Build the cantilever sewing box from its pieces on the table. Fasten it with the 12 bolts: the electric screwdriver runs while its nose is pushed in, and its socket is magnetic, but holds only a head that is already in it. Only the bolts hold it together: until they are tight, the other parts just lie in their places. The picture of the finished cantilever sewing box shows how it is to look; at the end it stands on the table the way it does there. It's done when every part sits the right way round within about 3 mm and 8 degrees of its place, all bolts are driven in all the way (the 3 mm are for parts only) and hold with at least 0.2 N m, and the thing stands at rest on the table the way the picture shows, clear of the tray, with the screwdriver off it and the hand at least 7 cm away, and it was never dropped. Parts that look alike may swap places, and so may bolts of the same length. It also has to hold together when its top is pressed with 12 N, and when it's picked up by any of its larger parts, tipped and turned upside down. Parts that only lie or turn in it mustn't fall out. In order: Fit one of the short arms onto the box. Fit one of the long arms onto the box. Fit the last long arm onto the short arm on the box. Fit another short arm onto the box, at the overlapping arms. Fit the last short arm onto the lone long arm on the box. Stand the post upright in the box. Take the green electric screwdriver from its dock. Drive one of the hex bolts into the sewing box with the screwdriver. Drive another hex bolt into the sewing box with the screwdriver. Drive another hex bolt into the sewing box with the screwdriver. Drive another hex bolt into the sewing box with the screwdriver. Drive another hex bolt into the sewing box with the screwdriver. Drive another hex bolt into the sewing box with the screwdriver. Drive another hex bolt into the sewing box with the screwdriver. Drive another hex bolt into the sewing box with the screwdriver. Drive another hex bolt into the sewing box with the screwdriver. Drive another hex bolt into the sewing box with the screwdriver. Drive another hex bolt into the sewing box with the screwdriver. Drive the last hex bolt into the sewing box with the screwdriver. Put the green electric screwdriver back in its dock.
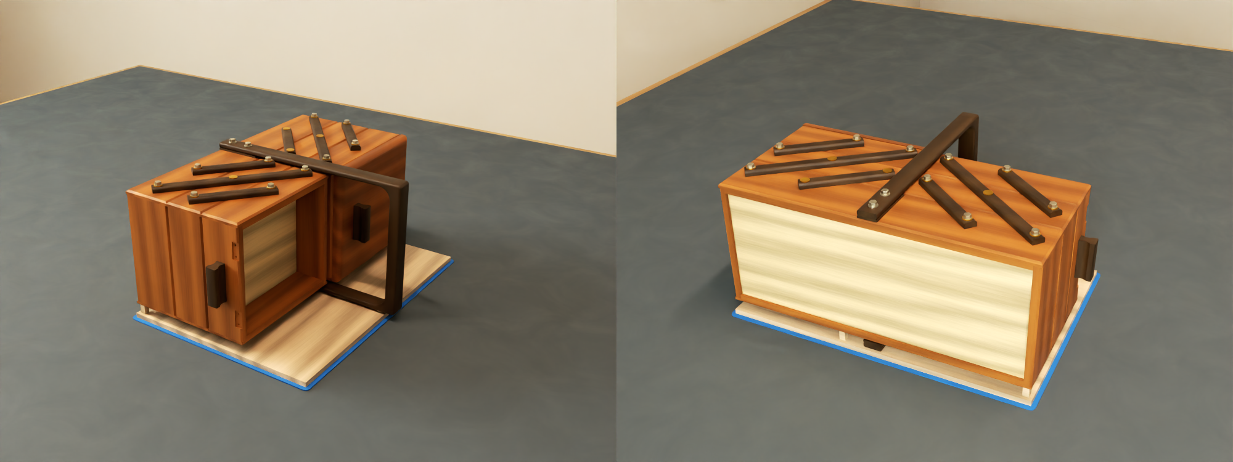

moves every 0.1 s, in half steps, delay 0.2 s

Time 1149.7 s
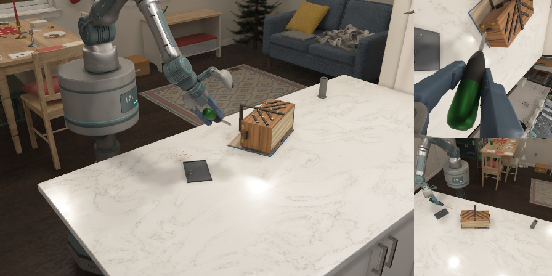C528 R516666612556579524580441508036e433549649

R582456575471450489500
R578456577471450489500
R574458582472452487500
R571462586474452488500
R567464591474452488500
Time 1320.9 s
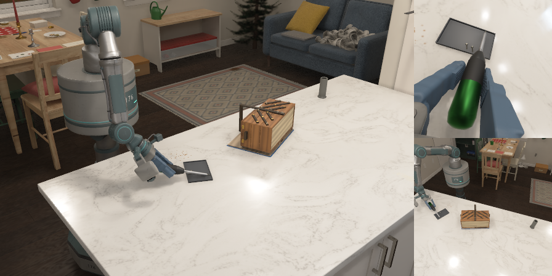C528 R465718590565575512519500402036e411582617

hold
hold
R503500502
hold
R505500504
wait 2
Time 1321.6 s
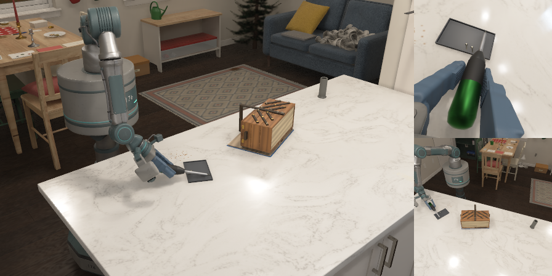C528 R466718590565575513519500402036e411582617

R504500505
hold
R504500505
hold
R504500505
hold
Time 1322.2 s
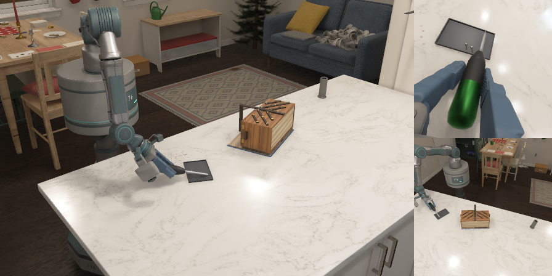C528 R466719590565575512519500402036e412582617

R498500503
R498500503
hold
hold
hold
hold
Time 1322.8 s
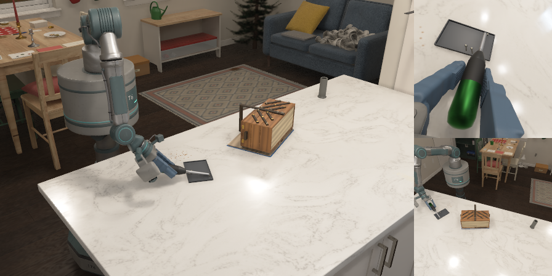C528 R467719590566575512519500402036e412583617

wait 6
R496498502
R490488500
R481478499
R472472497
R462474497
R456480495
R460486493
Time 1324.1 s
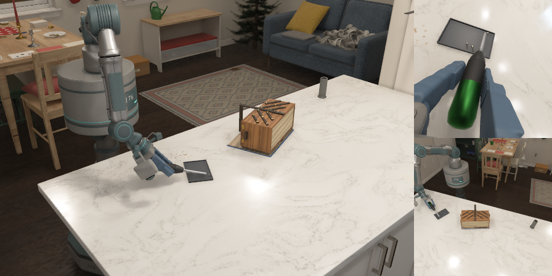C528 R463716590563576512519499402036e409578618

R474492498
R489494502
hold
hold
hold
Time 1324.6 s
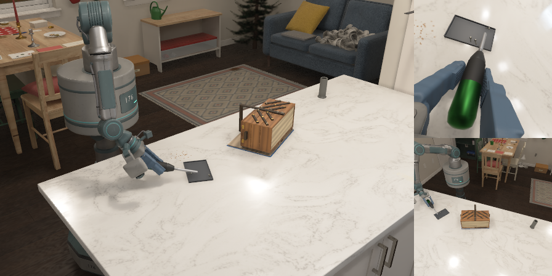C528 R456714588564576512519500402036e405577617

hold
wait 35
R501484498499498502500
R506468495498492503500
R516456485494482508500
R527458477488472513500
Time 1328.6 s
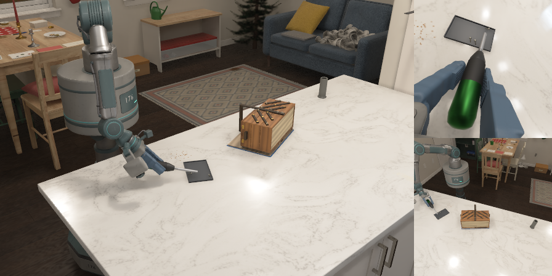C528 R457712588563577513521499402036e405575618

R538458471482464521500
R548452471477460528500
R556446474473458530500
R562446483471458533500
R566448494468458534500
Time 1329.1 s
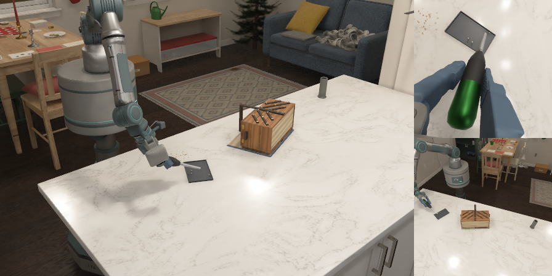C528 R467701581542589516551491414036e416568625

R570448502465458534500
R569452511464460533500
R568454515463460530500
R567458524462460529500
R563462529461460526500
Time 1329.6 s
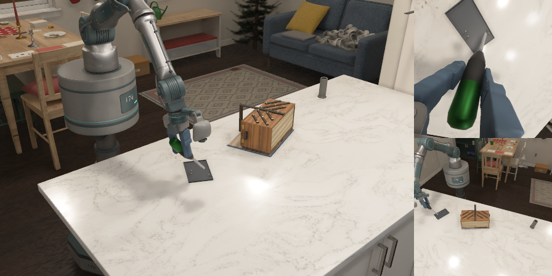C528 R484690581511599497581489442036e434561639

R560470537462462524500
R556478541463462523500
R552484543463460520500
R544488545465460517500
R537492544471462513500
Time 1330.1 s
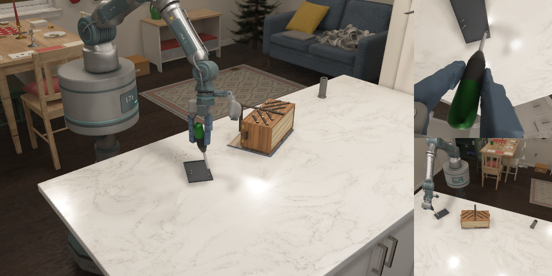C528 R500684589498594465597494476036e447557655

R530496540475464511500
R522506531480470507500
R515518521486480505500
R506518512493490502500
hold
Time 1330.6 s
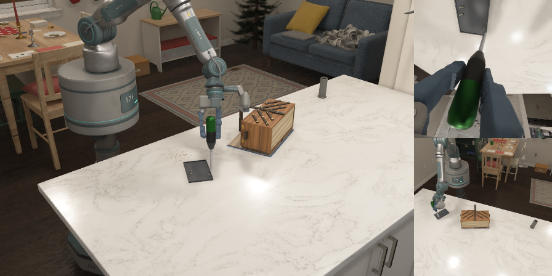C528 R507686597503585447600500505036e453557664

hold
R498494503
hold
hold
hold
hold
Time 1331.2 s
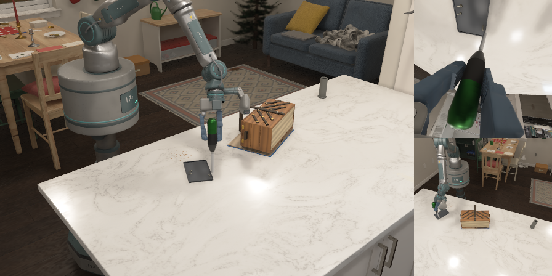C528 R508687597503584446600500506036e454558664

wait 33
R495498504
R488504503
R482512504
R484518505
R490516503
R496508502
hold
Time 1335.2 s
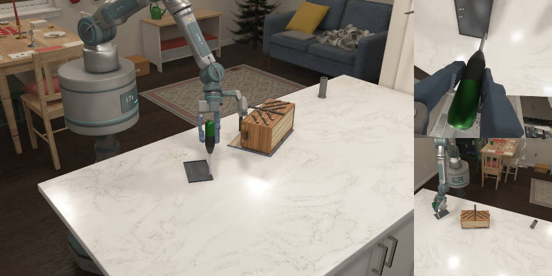C528 R505691598503584446600500506036e454560663

hold
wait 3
R496496505500502500500
R493496502500512500500
R492498501500524500500
R492498497500534500500
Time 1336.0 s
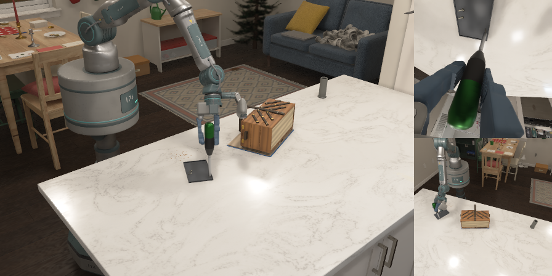C528 R505691598502584446600500503036e455560663

R491498496499542502500
R491496496499548502500
R490498497500550500500
R488498499500550500500
R487498498498552499500
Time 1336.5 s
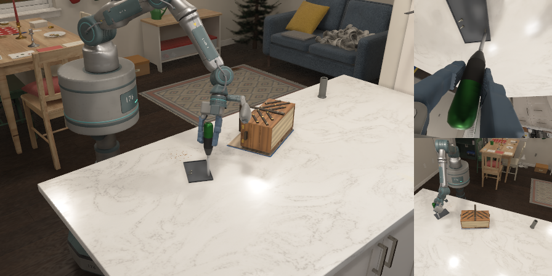C528 R503691596481584449594501466036e459567663

R487498498498552499500
R487498498498552499500
R487498498499550502500
R486498499499550502500
R486498499498550499500
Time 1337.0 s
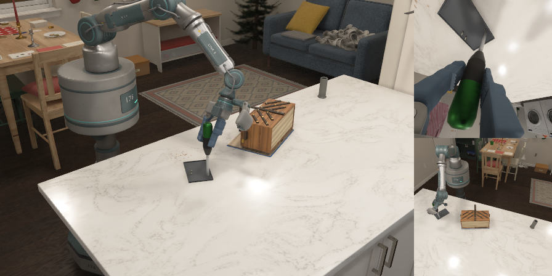C528 R500691595461584463570501428036e461577659

R486498499498552499500
R486498502500552500500
R488498503499552502500
R486498505497550500500
R486498505497550500500
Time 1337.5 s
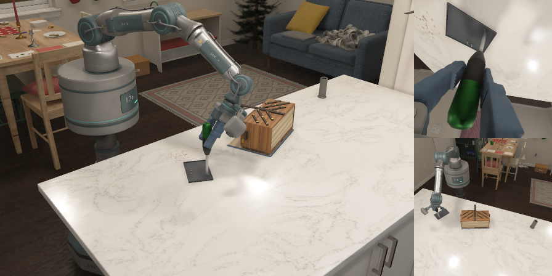C528 R497691595448584484531501405036e462590653

R485498507500550500500
R486498505500546500500
R488498506500540500500
R491498506499530502500
R494498505499516502500
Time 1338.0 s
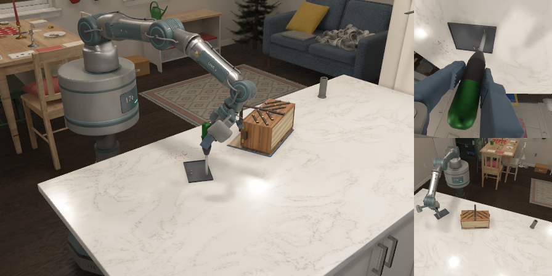C528 R494691596446584506490501401036e459601647

hold
hold
hold
hold
hold
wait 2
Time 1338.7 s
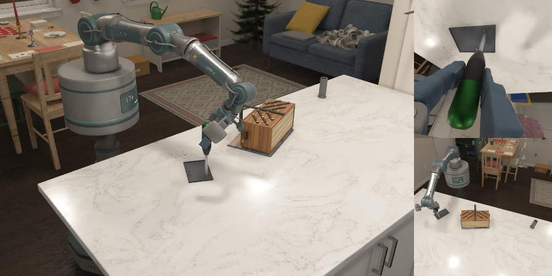C528 R494691596446584510483500401036e459604646

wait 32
R495498504498502499500
R495498504498510499500
R494498505500518500500
R494500505500524500500
R492500507500524500500
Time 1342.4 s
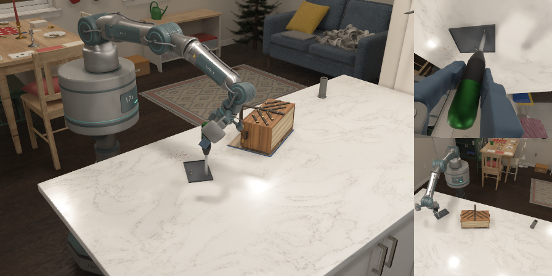C528 R494691596447584513477500403036e458605646

R494498508500518500500
R495498506
R492488501501500498500
R486480495506498492500
R475480484515498483500
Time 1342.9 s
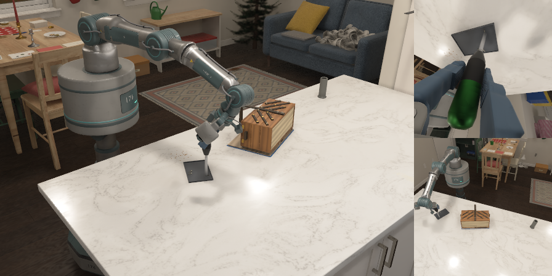C528 R493691597449584519466501406036e457607644

R463490476522496477500
R454506468528494466500
R449514465531494458500
R443520466530494452500
R442528470528494449500
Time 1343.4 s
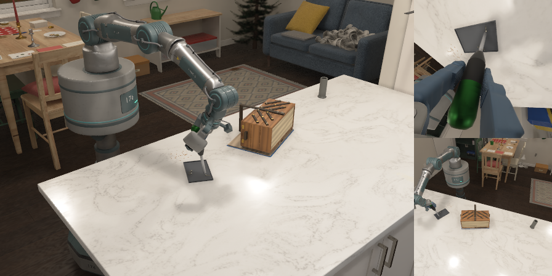C528 R484692590468588535473526408036e446598634

R443534476521496444500
R444540481518498441500
R445542490511500441500
R448542497507500440500
R453540503500502443500
